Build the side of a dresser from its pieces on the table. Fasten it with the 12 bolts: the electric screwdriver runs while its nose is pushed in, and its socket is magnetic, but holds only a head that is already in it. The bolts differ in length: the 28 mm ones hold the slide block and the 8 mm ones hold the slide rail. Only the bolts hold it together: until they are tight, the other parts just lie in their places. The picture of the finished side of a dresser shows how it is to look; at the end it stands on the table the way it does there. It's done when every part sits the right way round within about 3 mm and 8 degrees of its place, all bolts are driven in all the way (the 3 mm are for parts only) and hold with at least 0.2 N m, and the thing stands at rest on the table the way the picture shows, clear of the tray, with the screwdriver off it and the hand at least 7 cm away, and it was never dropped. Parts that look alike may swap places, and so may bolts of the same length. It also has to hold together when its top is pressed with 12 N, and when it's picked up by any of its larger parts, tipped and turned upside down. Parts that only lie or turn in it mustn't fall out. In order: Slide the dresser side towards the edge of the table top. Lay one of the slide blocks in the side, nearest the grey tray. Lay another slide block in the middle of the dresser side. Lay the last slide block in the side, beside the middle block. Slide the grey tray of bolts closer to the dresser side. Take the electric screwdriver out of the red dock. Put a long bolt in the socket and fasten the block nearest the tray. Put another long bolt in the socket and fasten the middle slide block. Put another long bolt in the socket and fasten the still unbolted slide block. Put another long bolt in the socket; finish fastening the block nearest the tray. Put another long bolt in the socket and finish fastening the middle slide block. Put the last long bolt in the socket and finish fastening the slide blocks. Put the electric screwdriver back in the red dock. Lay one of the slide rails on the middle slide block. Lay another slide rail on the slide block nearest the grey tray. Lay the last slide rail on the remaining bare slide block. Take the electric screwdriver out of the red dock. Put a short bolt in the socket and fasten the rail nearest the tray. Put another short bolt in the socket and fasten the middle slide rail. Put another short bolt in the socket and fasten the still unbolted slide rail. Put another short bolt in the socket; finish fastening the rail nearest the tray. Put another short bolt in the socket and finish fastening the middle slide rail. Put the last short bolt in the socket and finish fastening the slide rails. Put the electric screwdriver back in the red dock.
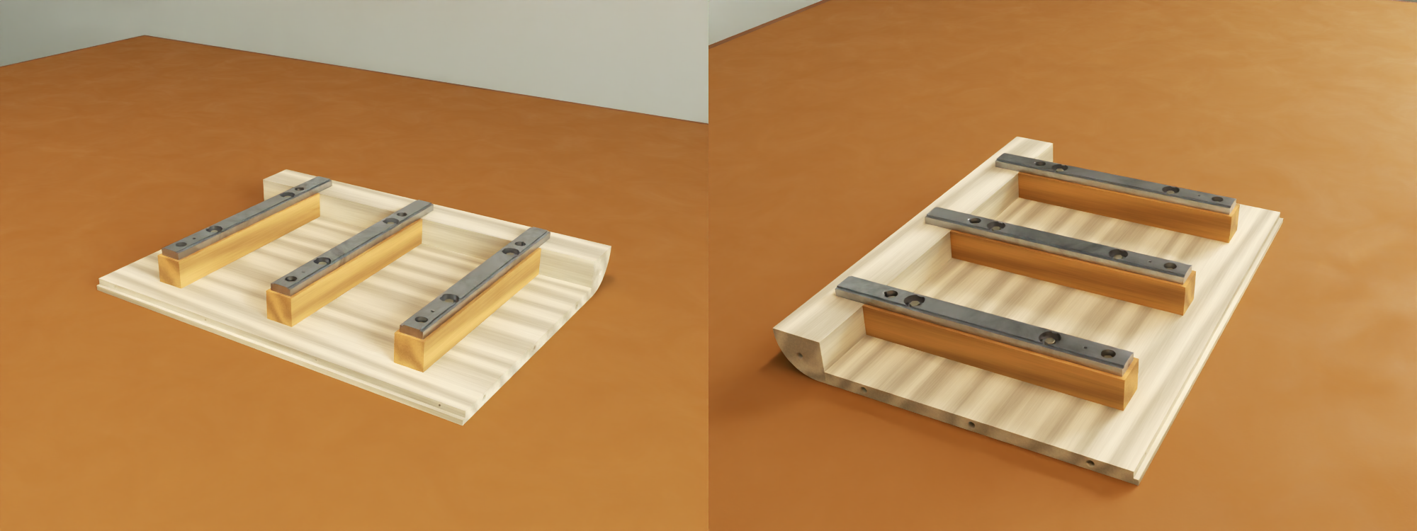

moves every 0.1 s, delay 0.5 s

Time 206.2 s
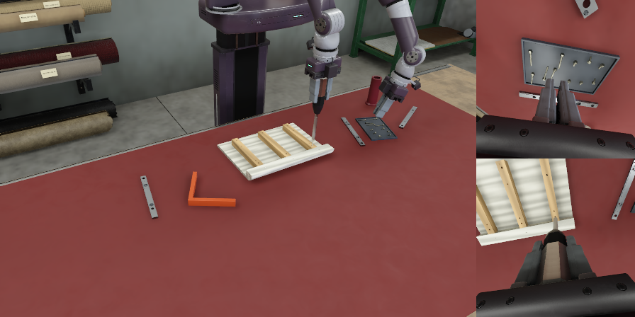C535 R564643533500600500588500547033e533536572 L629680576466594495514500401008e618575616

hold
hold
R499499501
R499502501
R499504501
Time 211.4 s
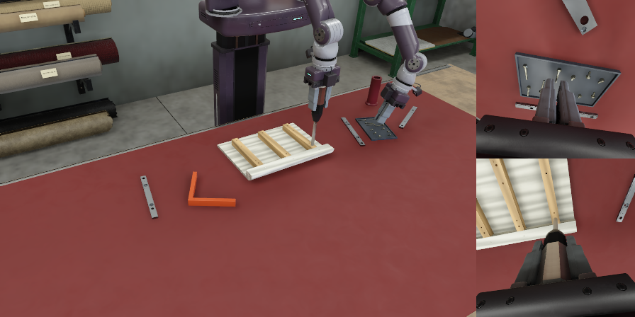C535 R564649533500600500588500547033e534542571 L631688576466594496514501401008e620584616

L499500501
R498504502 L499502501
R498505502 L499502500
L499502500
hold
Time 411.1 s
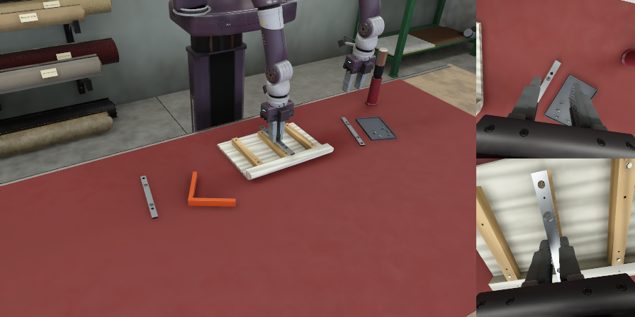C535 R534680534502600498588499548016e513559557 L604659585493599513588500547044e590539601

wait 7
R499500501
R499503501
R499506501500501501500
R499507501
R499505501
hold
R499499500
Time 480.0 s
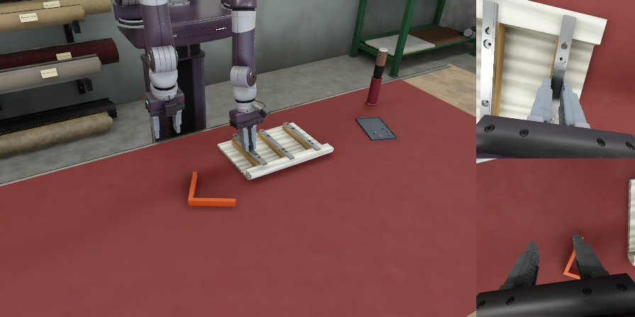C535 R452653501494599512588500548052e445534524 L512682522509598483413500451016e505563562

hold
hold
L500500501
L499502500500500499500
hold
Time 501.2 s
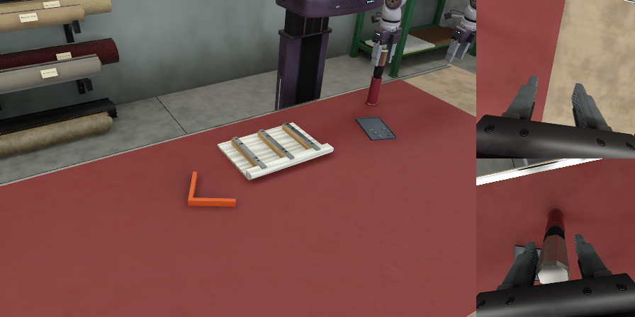C535 R638652621499600500587500549056e623527632 L713650635492599512587501549052e693535659

R499499500500500499460
R499499500500500499460
R499499501500500500462
hold
hold
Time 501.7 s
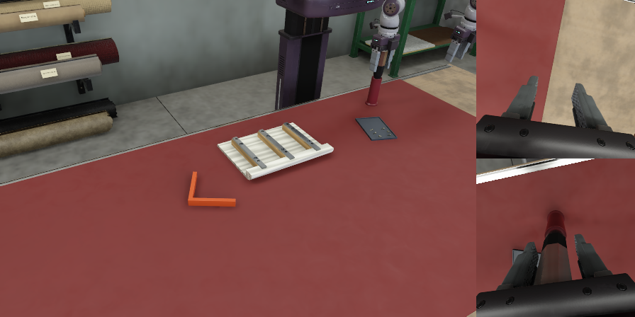C535 R638655622500600500587500549056e624530631 L713650635492599512587501549052e693535659

hold
hold
hold
hold
hold
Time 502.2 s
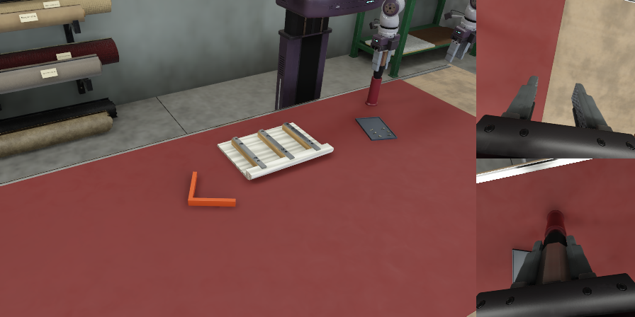C535 R638655622500600500587500549033e624530631 L713650635492599512587501549052e693535659

hold
hold
hold
hold
R498493501
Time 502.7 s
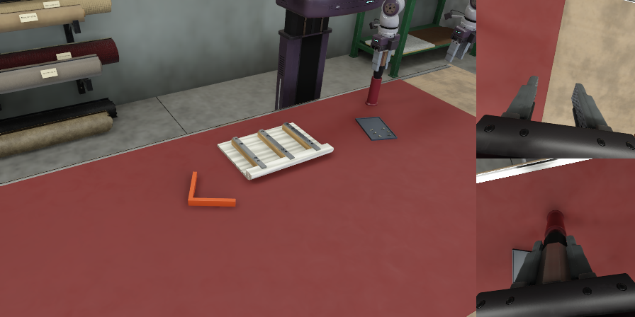C535 R638655622500600500587500549033e624530631 L713650635492599512587501549052e693535659

R498481500
R499468499
R499458500
R499454500
R500454500
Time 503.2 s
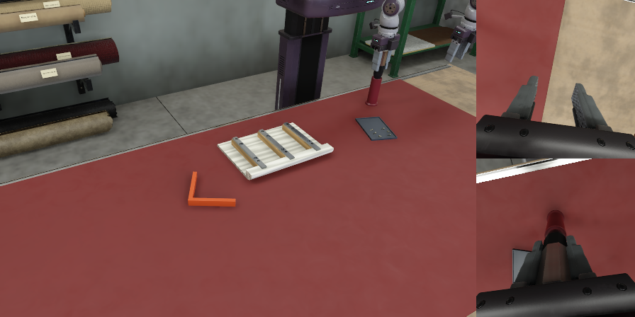C535 R638654622500600500587500549033e624529631 L713650635492599512587501549052e693535659

R500455499
R500456498
R496464490
R486480475
R478495462
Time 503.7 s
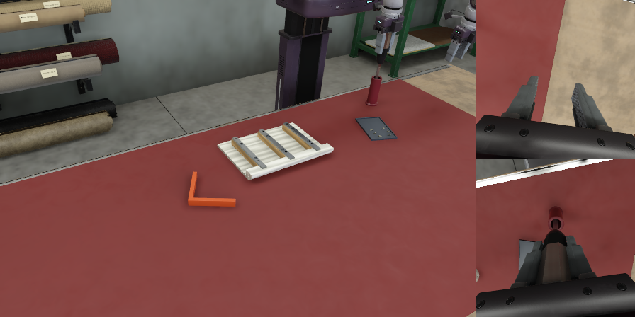C535 R637633622500600500587500549033e612513638 L713650635492599512587501549052e693535659

R473503458499501500500
R472505460
R474503464
R478501470
R484501477499501500500
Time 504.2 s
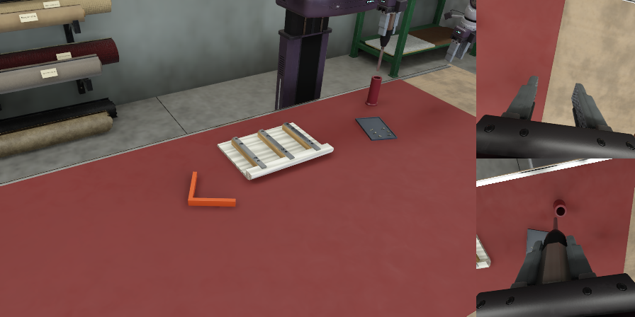C535 R631620610500600501587499549033e602506638 L713650635492599512587501549052e693535659

R490500485
R495499493499500500500
hold
hold
hold
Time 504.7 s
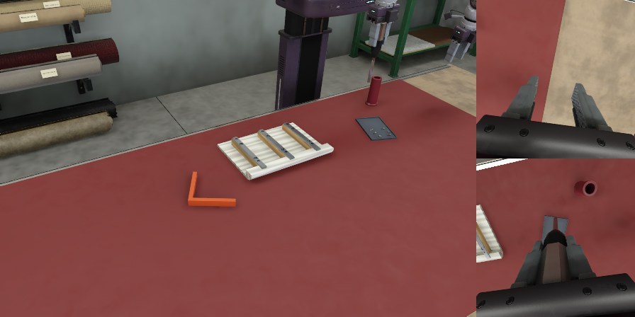C535 R620622594501600501588499547033e596509628 L712650635492599512587501549052e693535659

hold
hold
hold
hold
hold
hold
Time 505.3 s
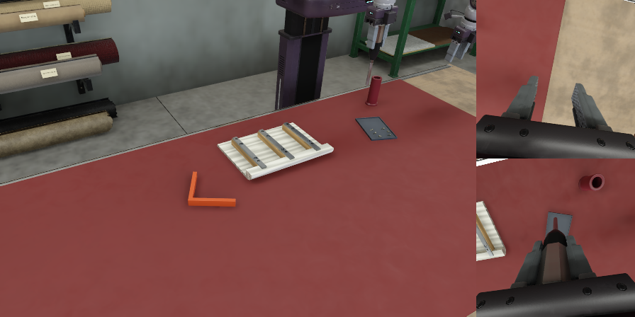C535 R619622592501600500588499547033e595509627 L713650635492599512587500549052e693535659

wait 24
B500495500
B500485500
B500474499
B500464499
B500455499
B500447499
B500442498
B500437498
B500434498
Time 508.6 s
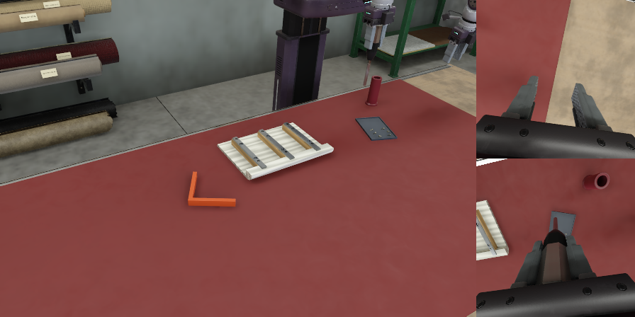C535 R613622589500600500588500547033e586509622 L706650631492599512587501549052e683535654

B500433499
B500434498
B500436498
B500441498
B500447499
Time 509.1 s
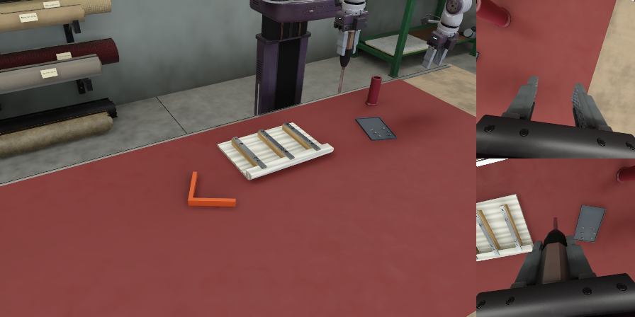C535 R585622573501600500588499547033e557509606 L678650615492599512587501549052e655535638

B500454499
B500463499
B500473499
B500484500
B500494500
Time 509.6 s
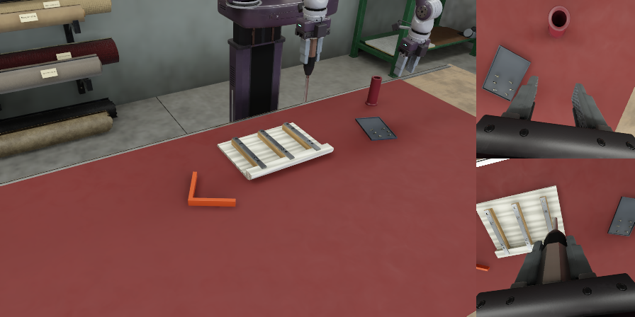C535 R553623556501600500589499546033e528509591 L647650598493599513588500548052e626535621

hold
R502498502
hold
hold
hold
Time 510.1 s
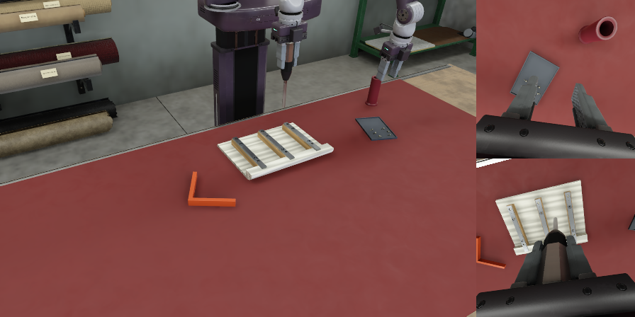C535 R539623549501600500589499546033e517509585 L633649590493599513588500548052e614535615

hold
hold
hold
hold
hold
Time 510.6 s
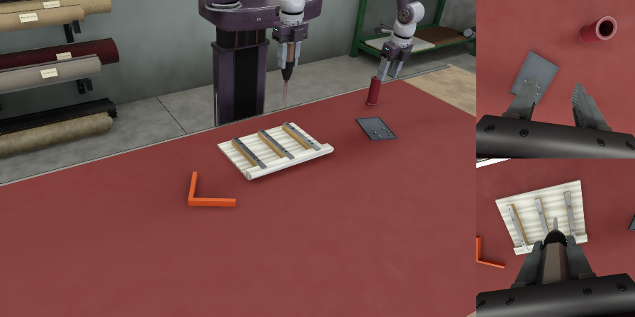C535 R540623549501600500589499546033e517509585 L634650590493599512588500548052e614535615

hold
hold
hold
hold
hold
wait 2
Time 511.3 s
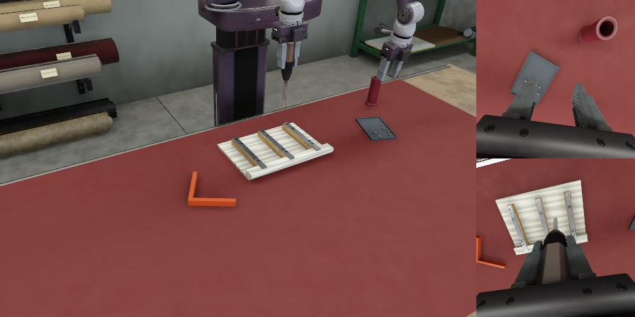C535 R540623549501600500589499546033e517509585 L634650590493599512588500548052e614535615

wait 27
L499500500500501500460
L498505497499510501460
L497512493497521501472
L496518488495532502500
L495522484495539502500
L495523484495541502500
L495523485495542502500
L495523485495542501500
L495523485495542500500
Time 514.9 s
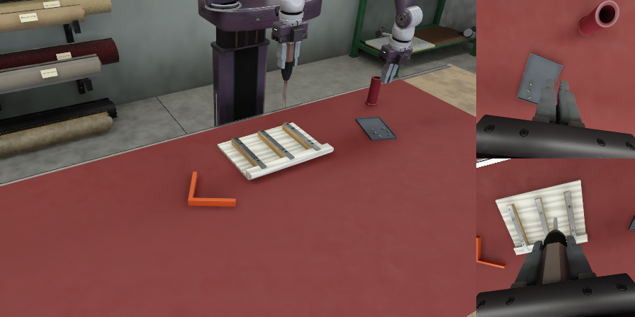C535 R540623549501600500589499546033e517509585 L633655587494599511598504520008e614539612

L495522485495542500500
L495521485495542500500
L495521485496540500500
L495521485496537499500
L496516488497529499500
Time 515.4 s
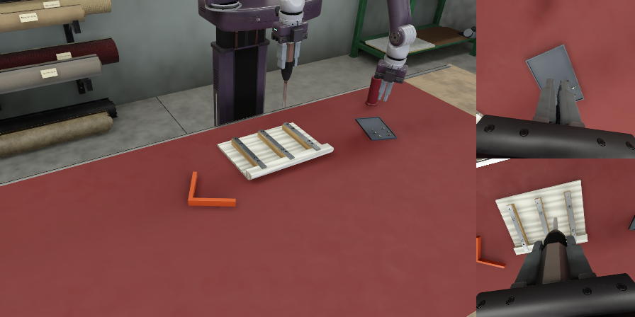C535 R540623549501600500589499546033e517509585 L631668578497600506583506445008e613552606

L498510492498520499500
L499504496498510499500
hold
hold
L499498501500500500500
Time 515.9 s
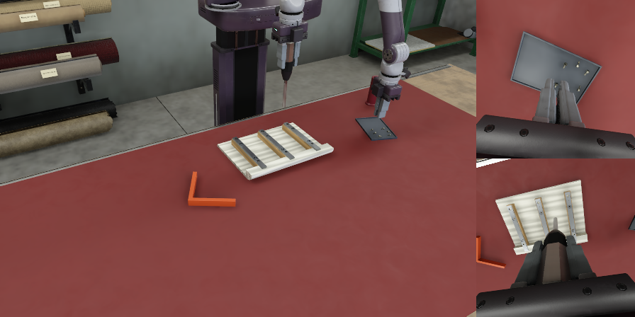C535 R540623549501600500589499546033e517509585 L628680570499600502528502404008e610563602

hold
hold
hold
hold
hold
hold
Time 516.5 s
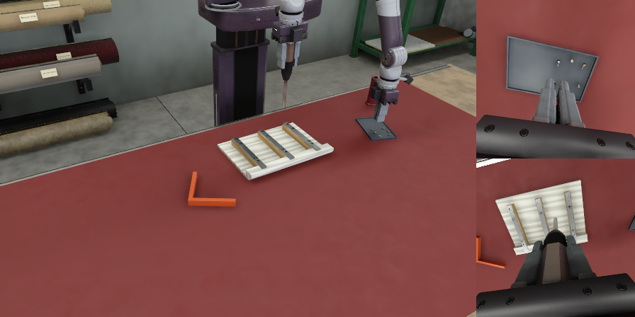C535 R540623549501600500589499546033e517509585 L628681569500600500519500402008e610564602

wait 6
L500500501
L503506501
L506513502
L507515503
L506513502
L503511502
L500509502
hold
L499501501
hold
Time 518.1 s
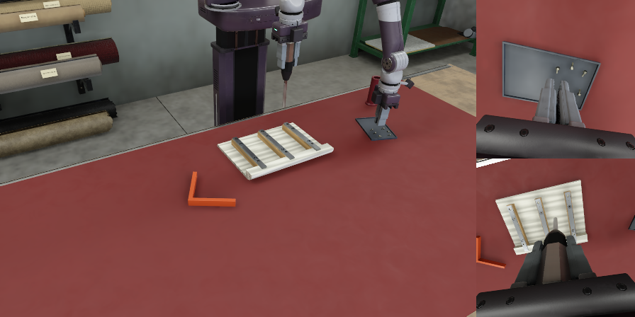C535 R540623549501600500589499546033e517509585 L631687569500600501519501402008e612571602

hold
hold
hold
L500500500499499500500
L500502500
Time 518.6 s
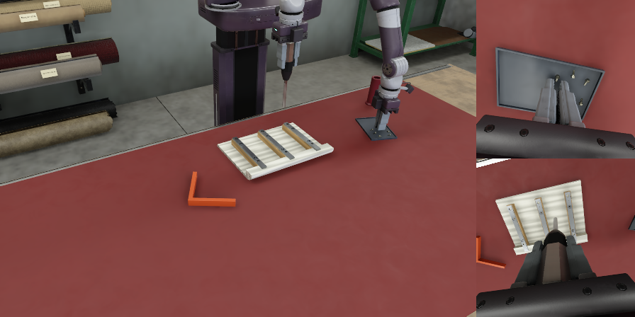C535 R540623549501600500589499546033e517509585 L631690570500600501519501402008e612574603

L499502501500500500500
L499501501
hold
L500501501
hold
L499501501
L499499501
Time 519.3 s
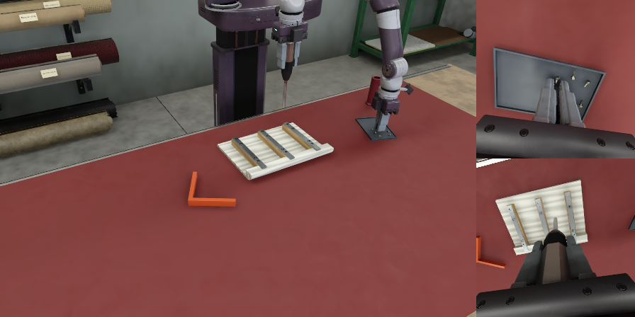C535 R540623549501600500589499546033e517509585 L631691570500600500519500402008e612575603

hold
hold
hold
hold
L500499501500500500497
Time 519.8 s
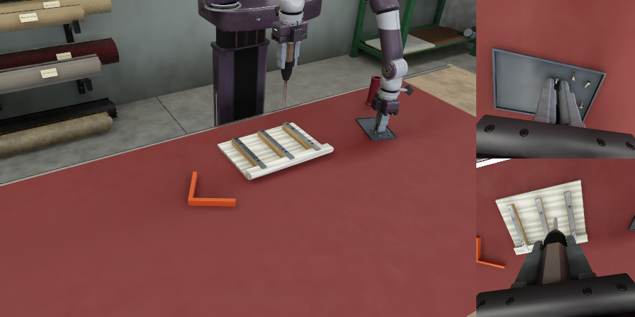C535 R540623549501600500589499546033e517509585 L631691570500600500519500402008e612575603

hold
hold
hold
hold
hold
hold
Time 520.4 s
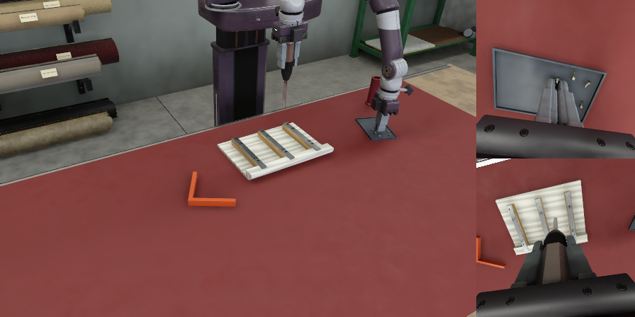C535 R540623549501600500589499546033e517509585 L631691570500600500519500402002e612575603

hold
hold
L499498501500500500497
L499492501
L500484501
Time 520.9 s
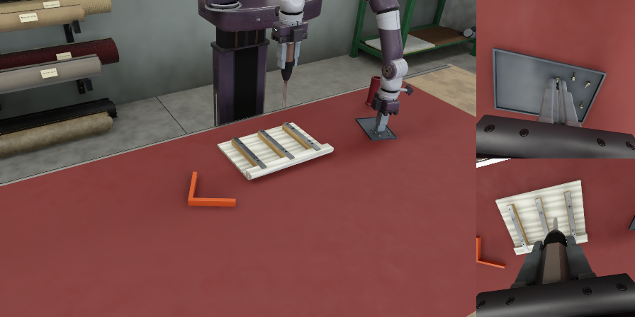C535 R540623549501600500589499546033e517509585 L631691570500600500519500402002e612575603

L500481501500500500505
L500483501
L500489501
L500495501
hold
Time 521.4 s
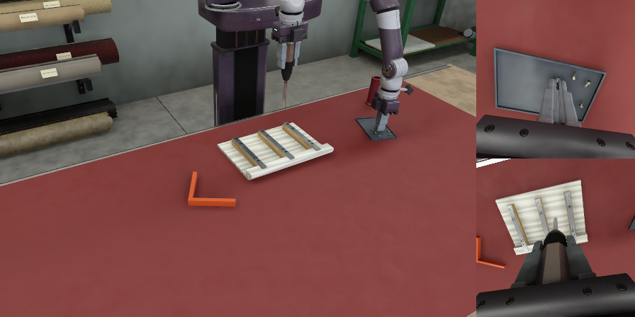C535 R540623549501600500589499546033e517509585 L631689570500600500519500402001e612572603

hold
hold
hold
hold
hold
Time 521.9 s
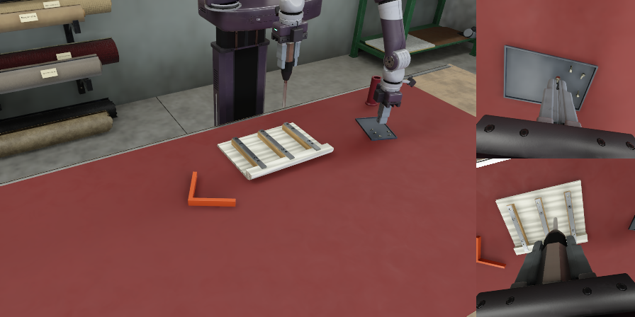C535 R540623549501600500589499546033e517509585 L631684570500600500519500402002e612568603

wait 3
R502500502501500498500 L495498500499492501500
R506502503502500494500 L490497499497481503500
R511505505502500490500 L485496499497471505500
R514508507503500487500 L481495499497464507500
R515508507504500485500 L479494498497460509500
R516507506504499484500 L480493498498459510500
R516507507504499484500 L480494498499460511500
R516507508504500484500 L480494498500460512500
